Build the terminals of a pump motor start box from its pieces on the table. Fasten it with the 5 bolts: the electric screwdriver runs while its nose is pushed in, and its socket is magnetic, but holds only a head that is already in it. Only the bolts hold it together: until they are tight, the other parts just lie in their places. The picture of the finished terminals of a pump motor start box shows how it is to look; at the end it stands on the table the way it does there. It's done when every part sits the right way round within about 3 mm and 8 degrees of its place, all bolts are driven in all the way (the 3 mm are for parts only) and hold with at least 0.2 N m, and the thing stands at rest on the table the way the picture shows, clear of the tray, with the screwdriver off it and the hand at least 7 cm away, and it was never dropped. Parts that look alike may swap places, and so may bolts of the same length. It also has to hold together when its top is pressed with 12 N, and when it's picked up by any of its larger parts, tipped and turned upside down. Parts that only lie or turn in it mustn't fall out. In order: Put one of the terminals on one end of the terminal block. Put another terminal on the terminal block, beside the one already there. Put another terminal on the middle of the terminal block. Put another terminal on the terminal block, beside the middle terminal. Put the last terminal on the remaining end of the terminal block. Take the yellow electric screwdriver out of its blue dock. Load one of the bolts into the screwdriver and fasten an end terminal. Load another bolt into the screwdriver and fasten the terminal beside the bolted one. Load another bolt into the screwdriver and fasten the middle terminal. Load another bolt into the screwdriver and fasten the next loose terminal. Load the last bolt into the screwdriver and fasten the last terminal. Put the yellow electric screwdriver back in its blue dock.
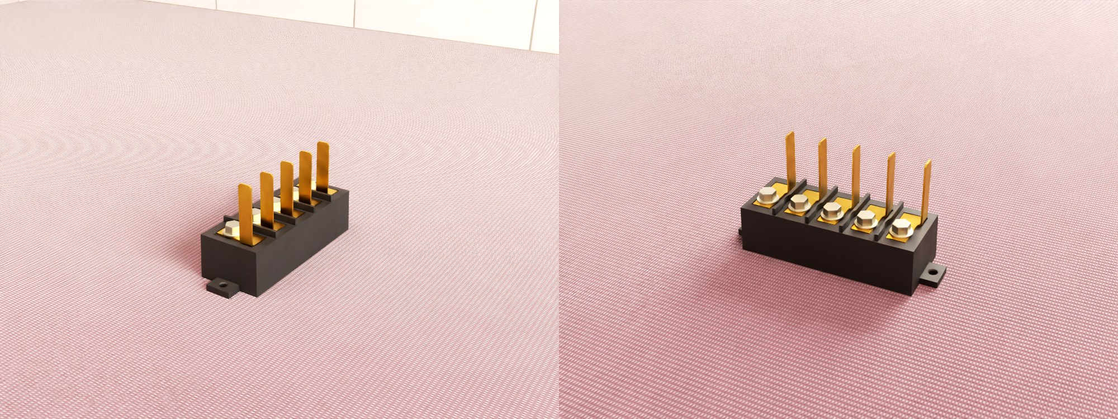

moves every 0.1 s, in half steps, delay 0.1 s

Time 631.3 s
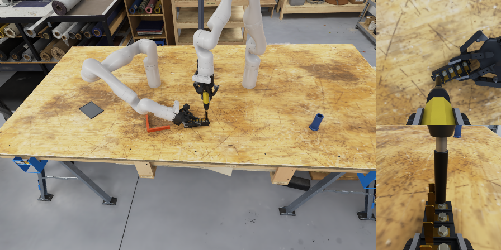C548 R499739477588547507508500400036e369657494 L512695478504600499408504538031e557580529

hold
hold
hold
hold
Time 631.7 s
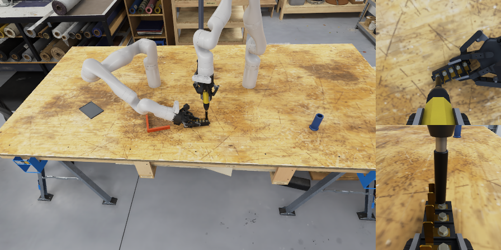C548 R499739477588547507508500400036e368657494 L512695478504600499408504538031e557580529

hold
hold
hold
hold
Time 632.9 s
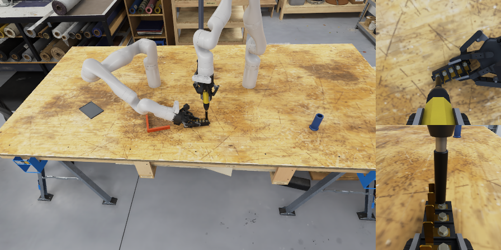C548 R499739476588547507508500400036e368657494 L512695478504600499408504538031e557580529

hold
hold
hold
hold
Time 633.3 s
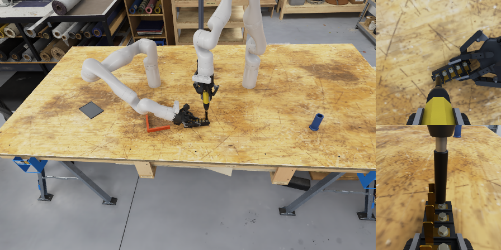C548 R499739476588547507508500400036e369657494 L512695478504600499408504538031e557580529

hold
hold
hold
hold
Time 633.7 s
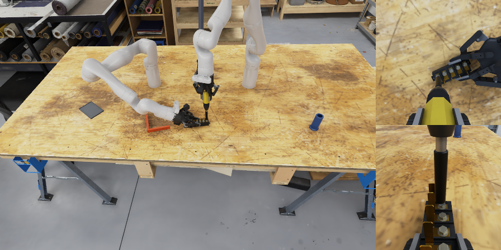C548 R499739476588547507508500400036e369657494 L512695478504600499408504538031e557580529

hold
hold
hold
hold
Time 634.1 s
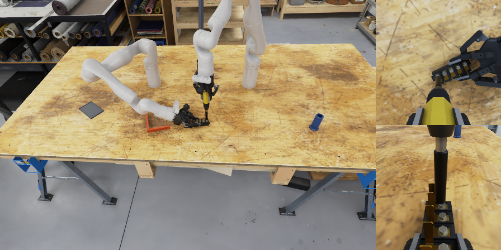C548 R499739476588547507508500400036e368657494 L512695478504600499408504538031e557580529

hold
hold
hold
hold
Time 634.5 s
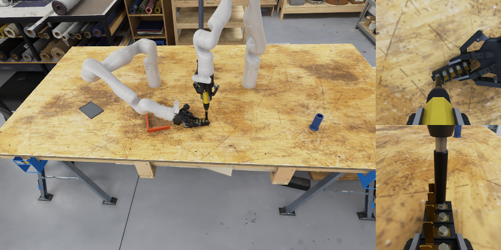C548 R499739476588547507508500400036e368657494 L512695478504600499408504538031e557580529

hold
hold
hold
hold
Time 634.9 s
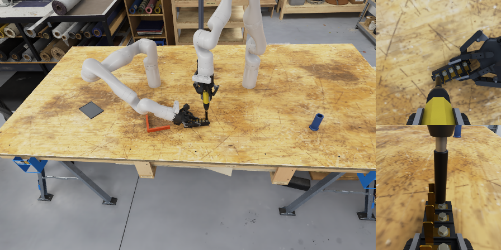C548 R499739476588547507508500400036e369657494 L512695478504600499408504538031e557580529

hold
hold
hold
hold
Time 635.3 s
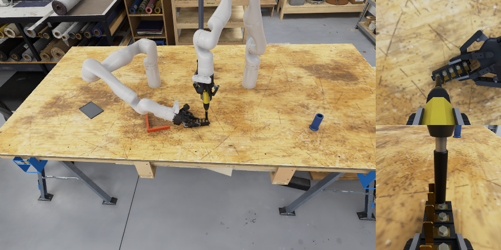C548 R499739476588547507508500400036e368657494 L512695478504600499408504538031e557580529

hold
hold
hold
hold
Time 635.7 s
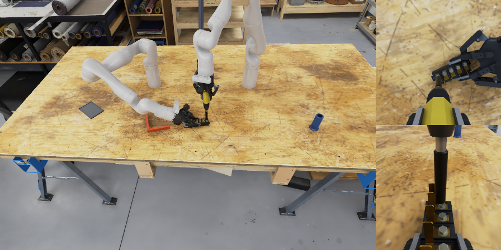C548 R499739476588547507508500400036e368657494 L512695478504600499408504538031e557580529

hold
hold
hold
hold
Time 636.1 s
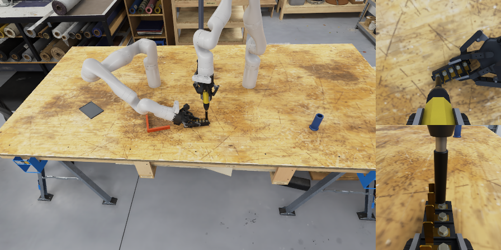C548 R499739476588547507508500400036e369657494 L512695478504600499408504538031e557580529

hold
hold
hold
hold
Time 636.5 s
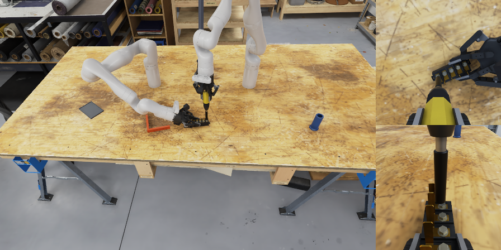C548 R499739476588547507508500400036e368657494 L512695478504600499408504538031e557580529

hold
hold
hold
hold
